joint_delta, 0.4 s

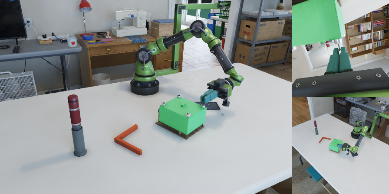R joints -55 58 -33 85 -77 95 102, 465 57 140, 23 -96 -16, 97 23 1, 6. Camera 1163 -548 581, -81 39 -44, 43 90 1

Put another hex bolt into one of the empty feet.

R503505504499503496507494
